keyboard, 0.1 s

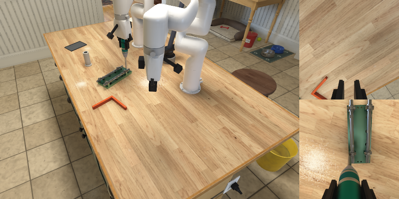R -146 545 1117, 1 100 0, -76 0 64, 37. L 15 502 670, -1 100 0, -9 0 -100, 15. Camera 771, 0 66 76, 100 0 0

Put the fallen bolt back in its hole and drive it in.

R> a1 f2 s1 x37
